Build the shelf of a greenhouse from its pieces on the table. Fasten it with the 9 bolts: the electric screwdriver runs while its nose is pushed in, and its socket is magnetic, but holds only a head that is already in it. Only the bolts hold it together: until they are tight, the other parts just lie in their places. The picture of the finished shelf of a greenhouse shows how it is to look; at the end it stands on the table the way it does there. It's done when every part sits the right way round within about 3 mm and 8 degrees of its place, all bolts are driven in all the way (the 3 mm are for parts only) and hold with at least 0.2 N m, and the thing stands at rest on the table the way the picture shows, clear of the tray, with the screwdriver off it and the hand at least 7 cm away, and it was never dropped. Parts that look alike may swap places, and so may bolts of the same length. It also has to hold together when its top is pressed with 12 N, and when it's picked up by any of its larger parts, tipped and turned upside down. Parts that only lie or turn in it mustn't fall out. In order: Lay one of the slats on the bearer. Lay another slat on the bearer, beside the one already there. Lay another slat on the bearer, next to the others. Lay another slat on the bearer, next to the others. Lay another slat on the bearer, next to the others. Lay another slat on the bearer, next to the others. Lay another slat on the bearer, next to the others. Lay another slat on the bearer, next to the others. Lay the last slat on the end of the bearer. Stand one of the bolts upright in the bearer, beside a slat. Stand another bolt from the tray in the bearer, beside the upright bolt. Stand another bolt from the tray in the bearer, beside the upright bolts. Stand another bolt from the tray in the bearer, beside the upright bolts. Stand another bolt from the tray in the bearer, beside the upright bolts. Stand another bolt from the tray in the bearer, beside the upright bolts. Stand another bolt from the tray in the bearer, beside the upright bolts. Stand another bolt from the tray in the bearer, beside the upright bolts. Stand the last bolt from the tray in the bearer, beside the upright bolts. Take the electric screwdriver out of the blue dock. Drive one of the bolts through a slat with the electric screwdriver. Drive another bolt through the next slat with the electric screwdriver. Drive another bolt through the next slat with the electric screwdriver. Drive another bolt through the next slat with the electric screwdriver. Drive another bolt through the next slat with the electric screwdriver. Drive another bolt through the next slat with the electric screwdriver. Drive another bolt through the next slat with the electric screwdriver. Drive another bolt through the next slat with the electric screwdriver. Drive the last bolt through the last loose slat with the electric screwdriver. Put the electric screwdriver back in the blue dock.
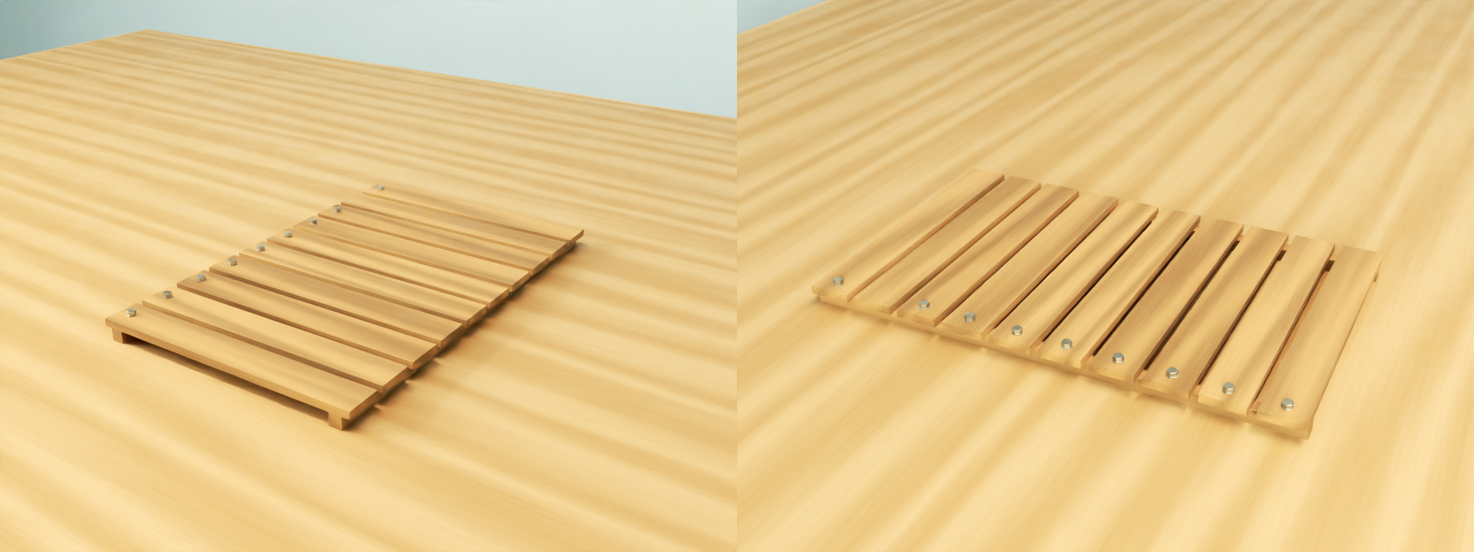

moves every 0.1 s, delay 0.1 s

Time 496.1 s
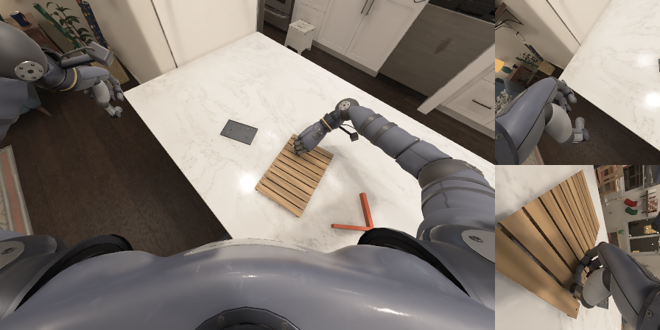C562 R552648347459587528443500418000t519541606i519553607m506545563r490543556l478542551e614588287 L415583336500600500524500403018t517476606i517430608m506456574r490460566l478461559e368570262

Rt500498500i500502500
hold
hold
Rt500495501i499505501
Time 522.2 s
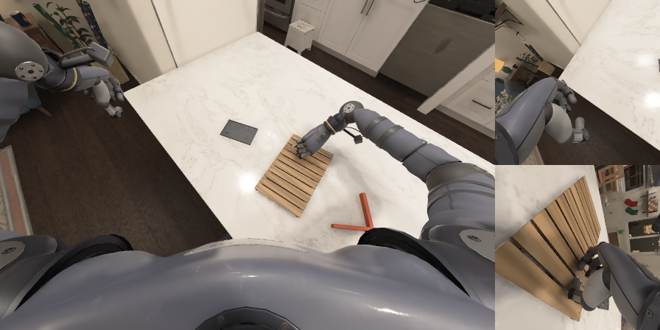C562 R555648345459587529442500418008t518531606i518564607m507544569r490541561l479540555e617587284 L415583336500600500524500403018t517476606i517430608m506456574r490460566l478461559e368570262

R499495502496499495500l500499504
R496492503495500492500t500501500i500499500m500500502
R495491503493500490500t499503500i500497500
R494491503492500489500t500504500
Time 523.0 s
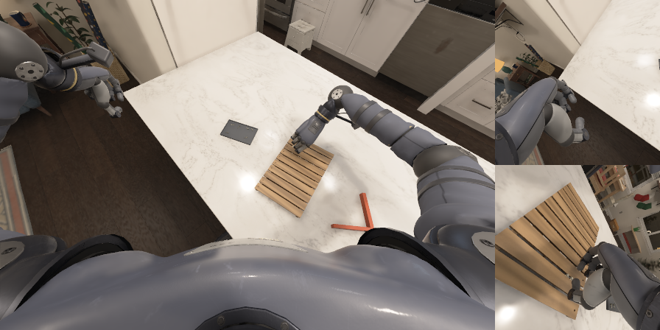C562 R553643346478596516443500418008t518531607i518564608m506543574r490540566l479539560e611584293 L415583336500600500524500403018t517476606i517430608m506456574r490460566l478461559e369570261

R500499499500500500500
hold
R500500500
Re501497501
hold
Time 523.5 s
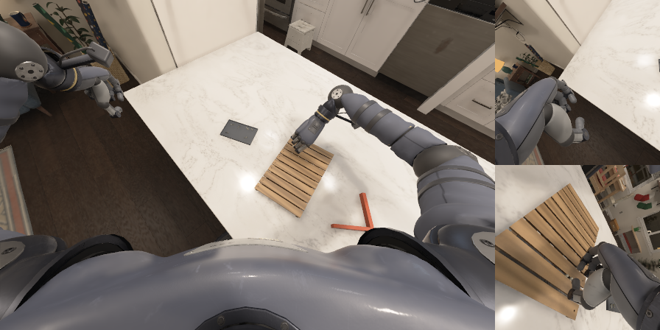C562 R553643346478596516443500418008t518531607i518564608m506543574r490540566l479539560e611584293 L415583336500600500524500403018t517476606i517430608m506456574r490460566l478461559e368570261

hold
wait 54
R500499500500501500500
R498497501500502499500
R494496503499505499500t500502500i501497500
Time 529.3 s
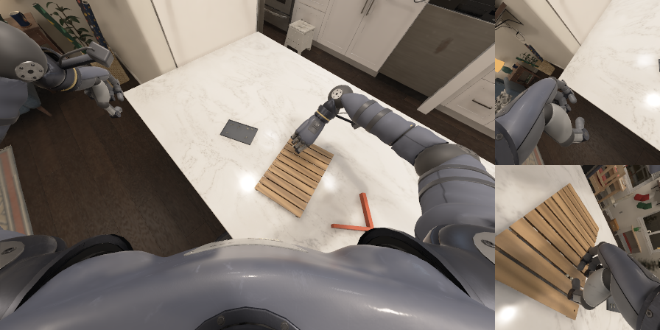C562 R553643346478596516442500418008t518531607i518564608m506543574r490540566l479539560e611583294 L415583336500600500524500403018t517476606i517430608m506456574r490460566l478461559e368570262

R487494507498511498500t500500499i501497499
R480494511497517497500t500503498i501495498m500500497r500501498l500500498
R471495515496525496500t501505497i501494497r500500497l501500497
R463496520494532495500t500505498i500494498m500500497r500500497
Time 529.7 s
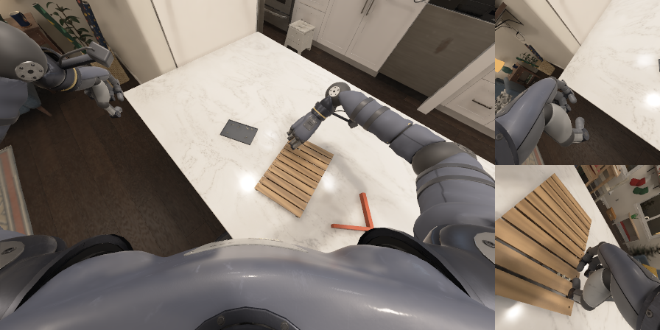C562 R548641349483597516431500428005t518533606i519561607m506544573r490540565l478539559e609584295 L415583336500600500524500403018t517476606i517430608m506456574r490460566l478461559e368570262

R457498524492537496500t499499501i499502501m500500502r500500502l500500502
R454500527491541496500t499497502r500500502l500500502e478501517
R452501528491542497500i499504502
R452500528491542499500m500500502r500500501l500500501
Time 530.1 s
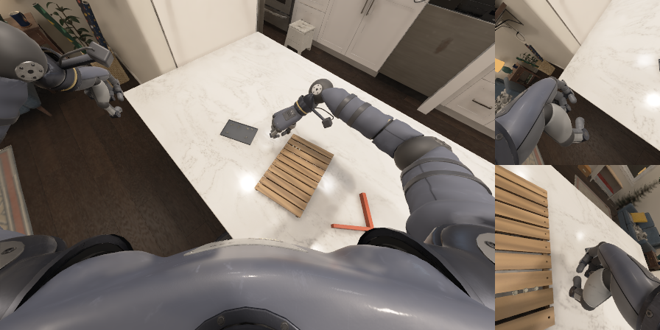C562 R529640360499600508402501480003t517534606i518560607m506543573r490540565l479539559e598585303 L415583336500600500524500403018t517476606i517430608m506456574r490460566l478461559e368570262

R455500526491541501500m500500501
R458501525492540502500
R459501524493538503500
R460501522493537504500
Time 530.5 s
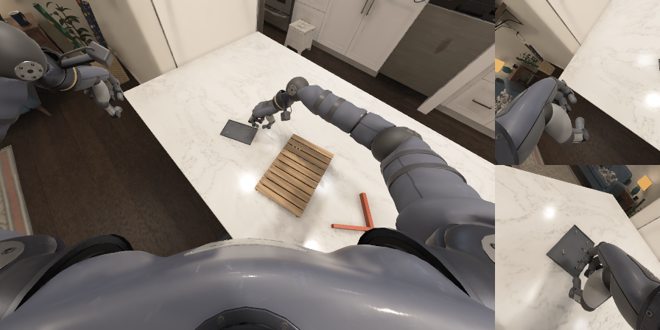C562 R512640369499600496405501531004t517534606i518561608m506543574r490540566l479539560e589586308 L415583336500600500524500403018t517476606i517430608m506456574r490460566l478461559e369570262

R464504520494534505500e473501509
R470508517496528505500
R480512512498520503500
R488513507499512502500
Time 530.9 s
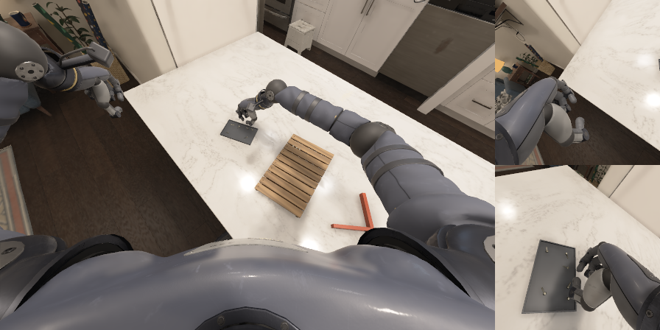C562 R496642377489599489430500571004t517534606i518561608m506543574r490540566l479539560e577587312 L415583336500600500524500403018t517476606i517430608m506456574r490460566l478461559e369570262

R495510504
R499506501500502500500
hold
hold
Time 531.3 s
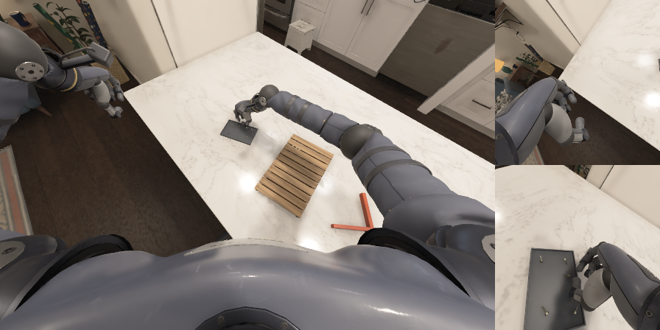C562 R493646379486598489439500579004t517534606i518561608m506543574r490540566l479539560e573589312 L415583336500600500524500403018t517476606i517430608m506456574r490460566l478461559e368570261

hold
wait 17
R499501499
R495504496500502500500
R492508493500504500500
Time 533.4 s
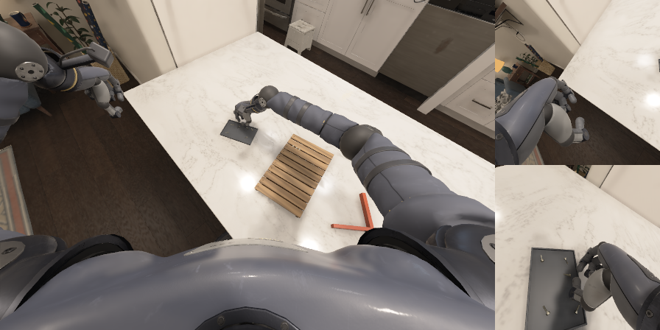C562 R492647379486598489439500579004t517534606i518561608m506543574r490540566l479539560e573589312 L415583336500600500524500403018t517476606i517430608m506456574r490460566l478461559e368570261

R493511493500504500500
R496512495
R498509497501501500500
R500506499
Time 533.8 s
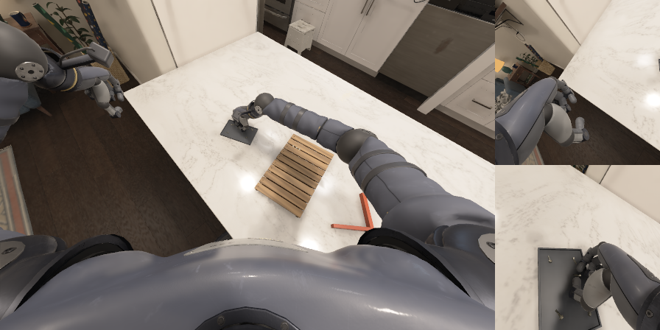C562 R490652376486598490443500582004t517534606i518561608m506543574r490540566l479539560e572592310 L415583336500600500524500403018t517476606i517430608m506456574r490460566l478461559e368570261

R501503500
R501503500
Rt500499501
Ri500501500
Rt500502501i500498500
Rt500502500l500500499
Rt501504498i501496498m500500497r500500498l500500498
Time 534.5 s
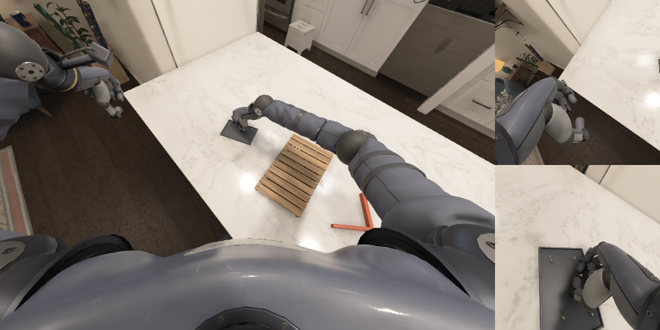C562 R490652376486599491443499582002t518534606i518560608m506543574r490540566l479539560e571592310 L415583336500600500524500403018t517476606i517430608m506456574r490460566l478461559e368570262

Rt501505497i501495497r500500497l501500497
Rm500500497
Rt500503500m500500497r500500497l501501497
Ri500498500m500500497r500500497
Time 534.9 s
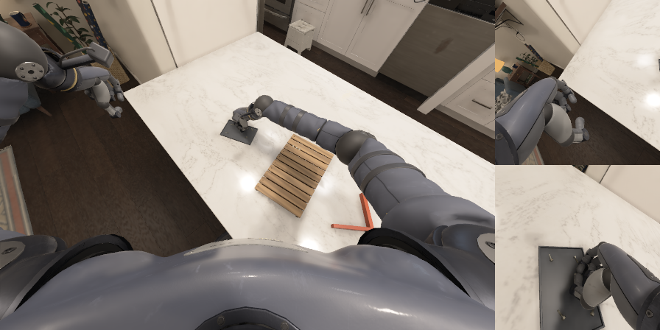C562 R490652376486599491443500582000t518539603i519555605m506543571r490540563l479539557e571593310 L415583336500600500524500403018t517476606i517430608m506456574r490460566l478461559e368570261

Rt500502501m500500497l500500498
Rt500502500i500498500m500500497r500500497l500500498
Rt500503500i500497500m500500497l500500498
Rt500503499m500500497r500501497l500500498
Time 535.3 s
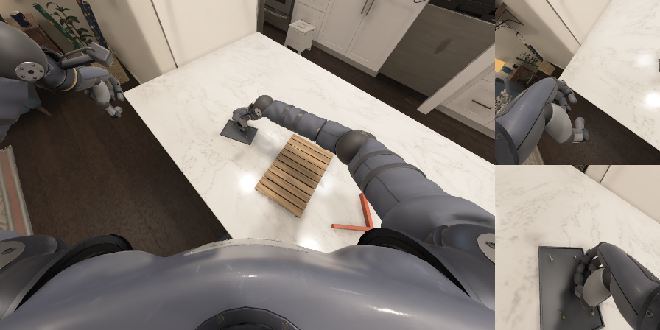C562 R490652376486599491443500582000t518540604i519554606m506543567r491540559l479540554e571592310 L415583336500600500524500403018t517476606i517430608m506456574r490460566l478461559e368570262

Ri501496499m500500497l500501498
Rt500504498m500501498
Rr499501499
R500500500m500501499l500501499
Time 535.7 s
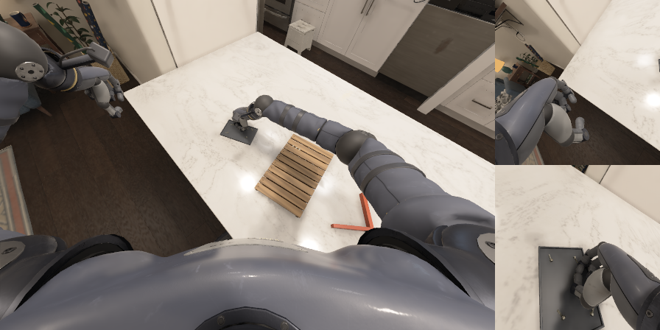C562 R490652376486599491443500582000t518540605i520554606m506544563r490541557l479541551e571592310 L415583336500600500524500403018t517476606i517430608m506456574r490460566l478461559e368570262

R500498500r499501499
R500495500i500496498r500501499
R500492500r500502499
R500489500t501505498
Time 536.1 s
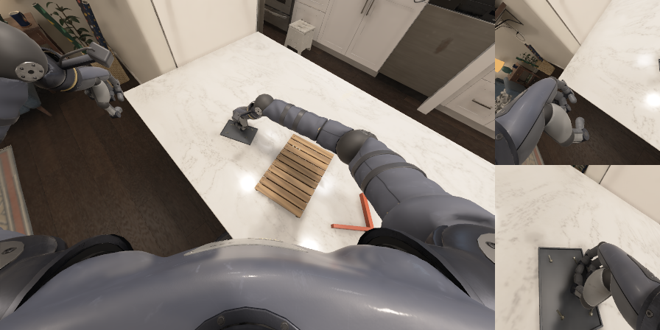C562 R490651376486599490443500582000t518540605i519554606m506545563r490542556l478542551e572592310 L415583336500600500524500403018t517476606i517430608m506456574r490460566l478461559e368570261

R500486500
R500489500
R499494500
hold
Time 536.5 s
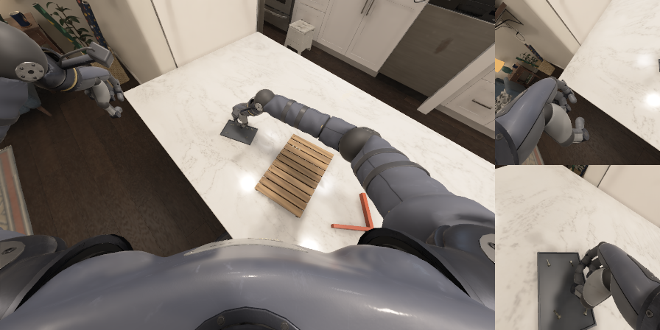C562 R490646376486599491443500582000t518541605i519554607m506545563r490543556l478542551e573590311 L415583336500600500524500403018t517476606i517430608m506456574r490460566l478461559e368570261

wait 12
Rt501504498
hold
hold
hold
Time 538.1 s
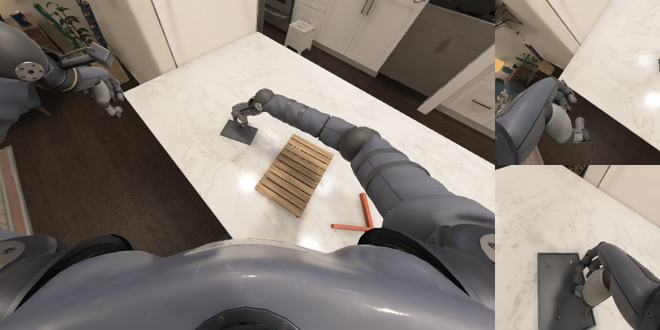C562 R490646376486599490443500582000t518541605i519554607m506545563r490543556l478542551e573590311 L415583336500600500524500403018t517476606i517430608m506456574r490460566l478461559e368570261

Ri501495497
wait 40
R501498500
R502494500
R506490501500497499500t501504499
R511487502501493498500
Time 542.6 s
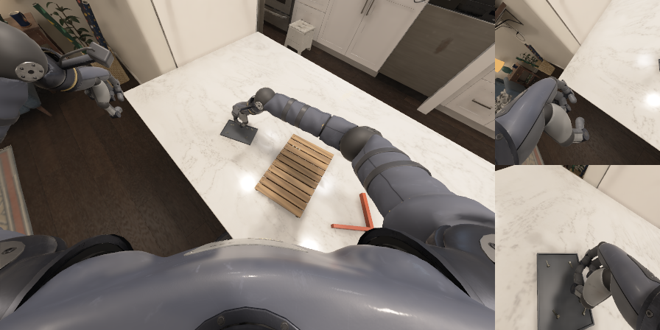C562 R491644376487599490441500581000t518541605i519554607m506545563r490543556l478542551e574589311 L415583336500600500524500403018t517476606i517430608m506456574r490460566l478461559e368570261

R519488504503487496500
R526490505505482495500
R534494505506477494500
R540498505507472494500
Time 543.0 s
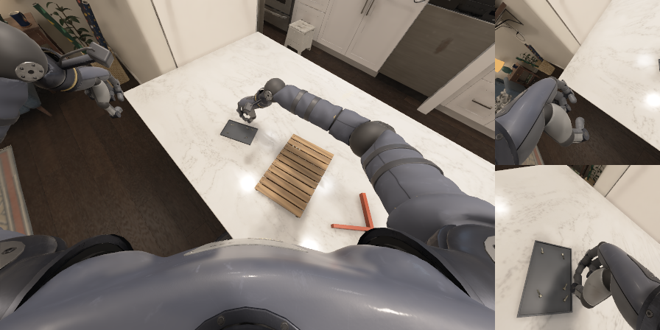C562 R499640378494600494426500568000t518541605i519554607m506545563r490543556l478542551e578586312 L415583336500600500524500403018t517476606i517430608m506456574r490460566l478461559e369570261

R542500502509470495500
R542501497510469495500e524495493
R540500488510469496500
R538498479511469497500
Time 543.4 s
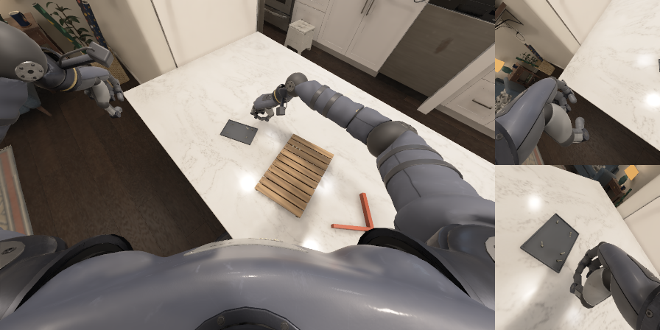C562 R519640378502600508403500525000t519541606i519554607m506545563r490543556l478542551e590583308 L415583336500600500524500403018t517476606i517430608m506456574r490460566l478461559e368570261

R536499473511470499500
R533500470510471500500t500504498
R532501468510471501500
R532502466510470502500
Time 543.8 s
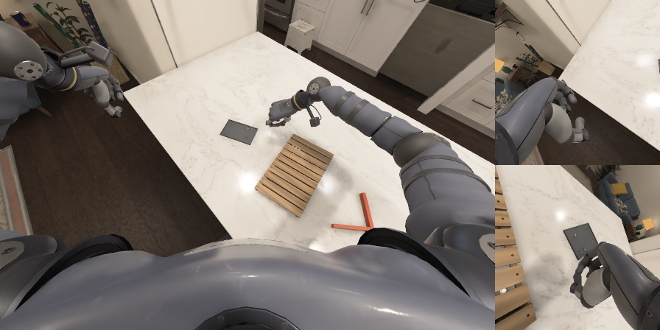C562 R532639368497597523401500487000t519541606i519554607m506545563r490543556l478542551e601584302 L415583336500600500524500403018t517476606i517430608m506456574r490460566l478461559e368570262

R534502465510469503500
R535501466510469504500e526496475
R536502468509469505500
R535503470508470506500
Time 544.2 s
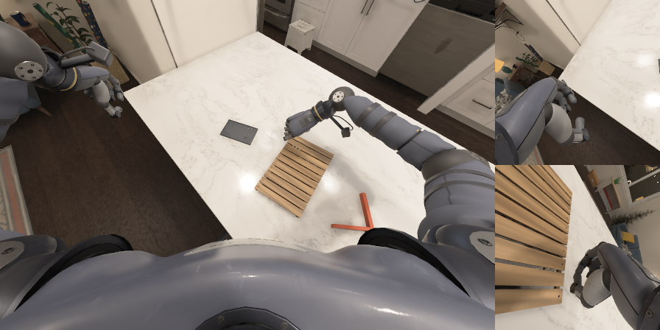C562 R547639352477592533419501441000t519541606i519554607m506545563r490543556l478542551e616583288 L415583336500600500524500403018t517476606i517430608m506456574r490460566l478461559e368570262

R530507475506475506500
R523510481504481505500
R515512488502487503500
R509513493501492501500
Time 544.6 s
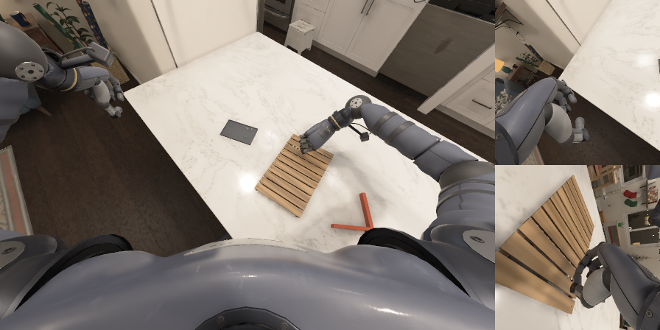C562 R557642344461587530439500421000t519541606i519554607m506545563r490543556l478542551e620583283 L415583336500600500524500403018t517476606i517430608m506456574r490460566l478461559e368570262

R504511497500496500500
R501508499
hold
hold
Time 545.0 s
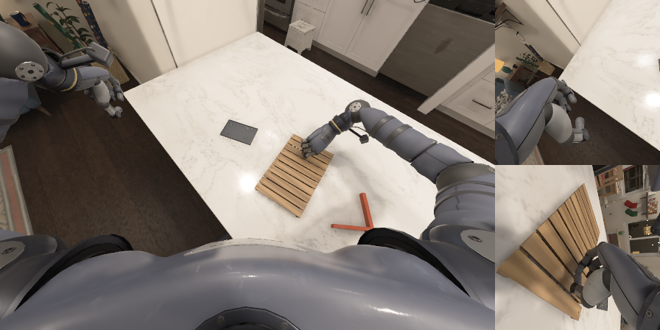C562 R558646343459587529443500418000t519541606i519554607m506545563r490543556l478542551e619585282 L415583336500600500524500403018t517476606i517430608m506456574r490460566l478461559e368570261

R500500500
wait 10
Rt499504498
hold
hold
hold
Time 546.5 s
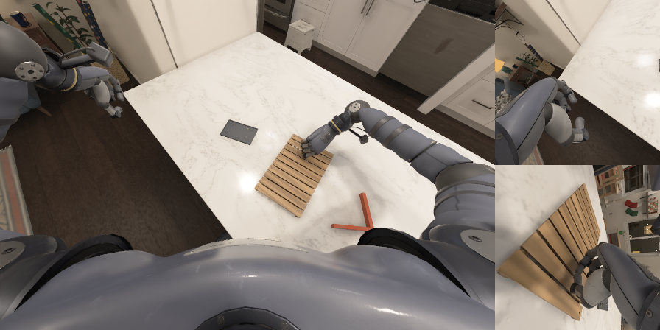C562 R558646343459587529443500418000t518541606i519554607m506545563r490543556l478542551e619585282 L415583336500600500524500403018t517476606i517430608m506456574r490460566l478461559e368570262

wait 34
R499501499
R499503499
R500505499t500503498
R500505500
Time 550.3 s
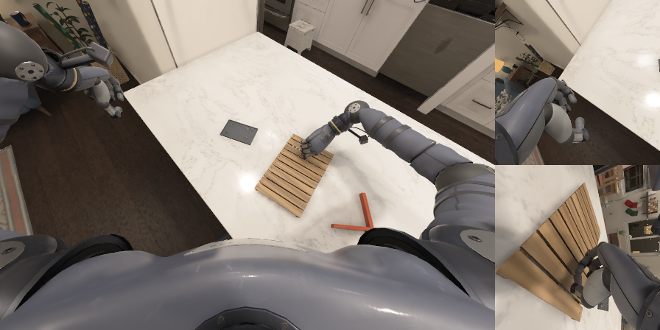C562 R558647343459587529443500418000t518541606i519554607m506545563r490543556l478542551e619585282 L415583336500600500524500403018t517476606i517430608m506456574r490460566l478461559e368570262

R500504500
hold
hold
hold
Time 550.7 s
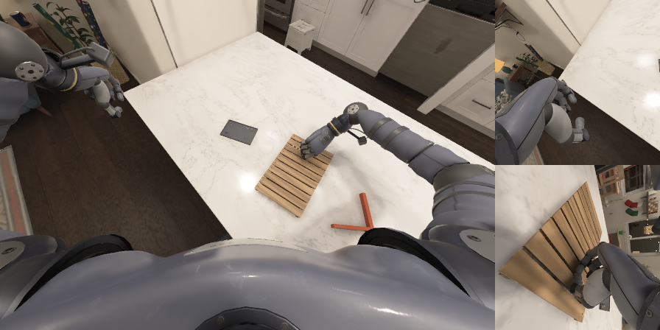C562 R558648343459587529443500418000t518541605i519554607m506545563r490543556l478542551e619586282 L415583336500600500524500403018t517476606i517430608m506456574r490460566l478461559e368570262

hold
hold
hold
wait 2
Ri501496498
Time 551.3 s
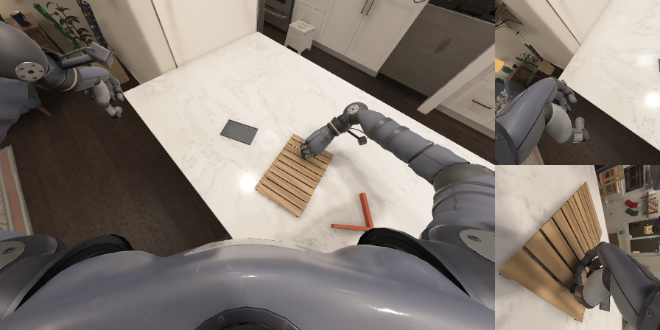C562 R558648343459587529443500418000t518541605i519554607m506545563r490543556l478542551e619586282 L415583336500600500524500403018t517476606i517430608m506456574r490460566l478461559e368570262

Rt500501499i500498499
Rt500499500i500501500
Rt500498500i500502500m500500501r500500501
Rt500499500i500501500
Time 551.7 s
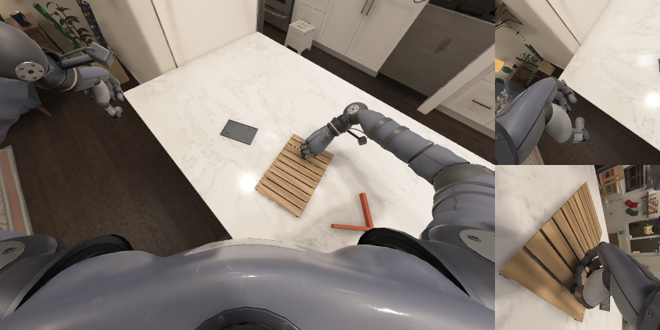C562 R558648343459587529443500418000t518540605i519554606m506545563r490544556l479542551e619586282 L415583336500600500524500403018t517476606i517430608m506456574r490460566l478461559e368570262

Rt500498500i499502500
Rt500494501i499507501r500499500l500500501
Rt500492501i499509501m500499505r500498504l500499503
Rt500492502i499508502m500498507r500497506l501497504
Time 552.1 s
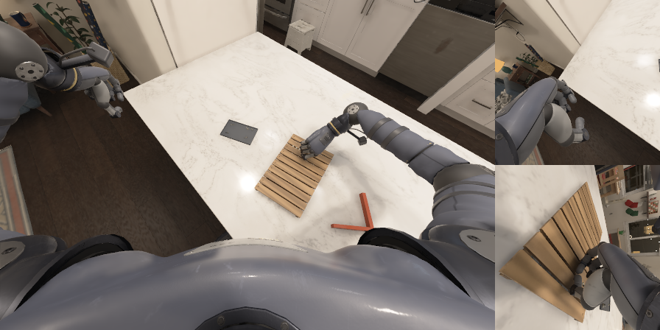C562 R558648343459587529443500418002t518535605i518559606m506544565r490542557l478541552e619586282 L415583336500600500524500403018t517476606i517430608m506456574r490460566l478461559e368570262

Rt500493502i499506502m500499507r500499504l500498505
Rt500494502i499505502m500500506r500500504l500499503
R499499501499500498500
R498496501497500495500r500499504l500500503
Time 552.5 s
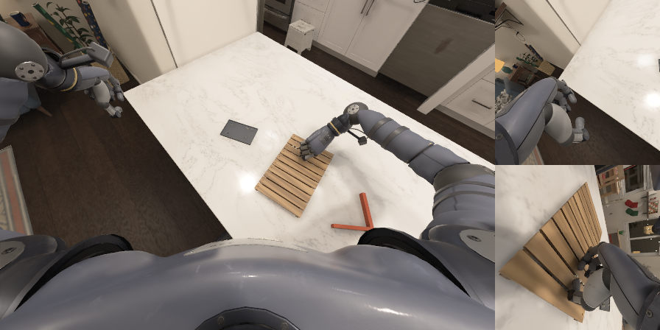C562 R558648343460587528443500418010t517529606i518564607m506543573r490541563l479539556e619586282 L415583336500600500524500403018t517476606i517430608m506456574r490460566l478461559e368570262

R496493503494500492500t500499500
R494490504493500490500t500503500i500498500m500500501
R494490504493500490500t500504499i500497499l500500501
R494491504493500491500i500497499e490492518
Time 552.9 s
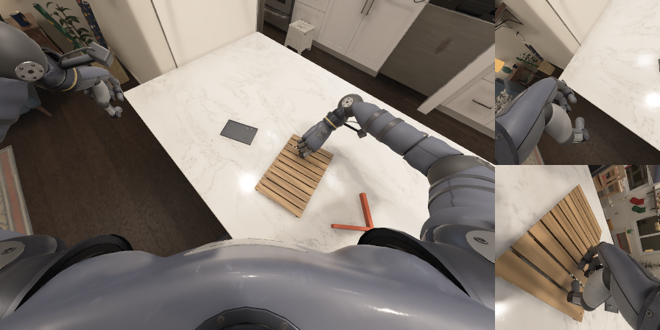C562 R557645344471593521443501418011t517529607i517566609m506543574r490540566l479539559e616585287 L415583336500600500524500403018t517476606i517430608m506456574r490460566l478461559e368570261

R497495503495500494500i500498499
R499498501498500497500
Ri500499500
hold
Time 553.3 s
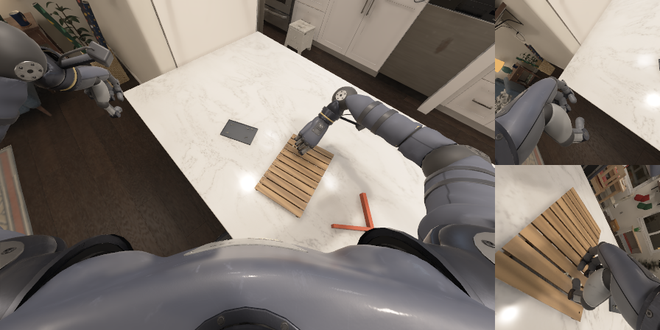C562 R556643344478596516443500418007t517531606i518563608m506543574r490540566l479539559e613582292 L415583336500600500524500403018t517476606i517430608m506456574r490460566l478461559e368570262

hold
hold
hold
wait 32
R499498500500501500500
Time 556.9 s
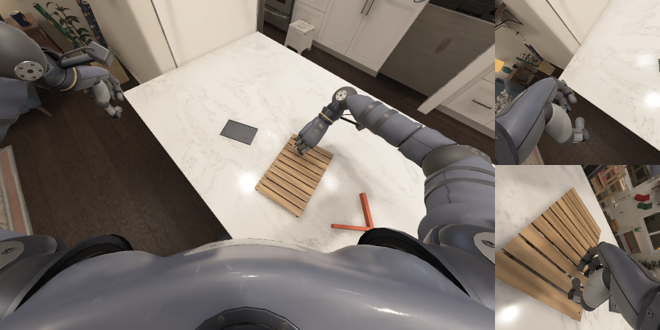C562 R556643344478596516443500418007t517531606i518563608m506543574r490540566l479539559e613582292 L415583336500600500524500403018t517476606i517430608m506456574r490460566l478461559e368570262

R498496501500502500500i500499500
R493494502499507499500t500501499i500498499
R486493504498515498500t501504498i501496498m500500498r500500498l500500499
R477494507496524496500t501506498i501494498m500500497r500500497l501500497
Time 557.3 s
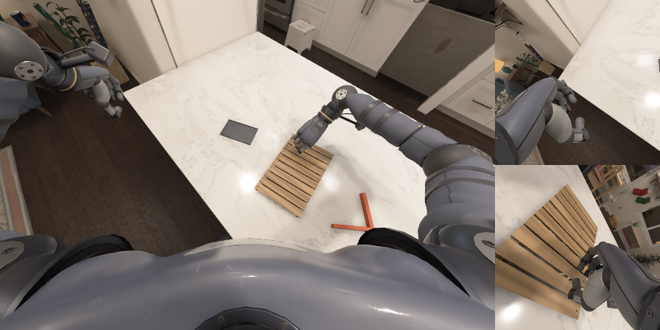C562 R554642345480597516437500422006t517532606i518562607m506543574r490540566l479539559e613582292 L415583336500600500524500403018t517476606i517430608m506456574r490460566l478461559e368570262

R468495509494533495500i501495498m500500497r500500497
R462497512493539496500t500504499m500500497r500500497l501501497
R460498515492542497500t499496502i499504502m500500502r500500502l500500502
R460499516492544498500m500500502r500500502l500500502e490501509
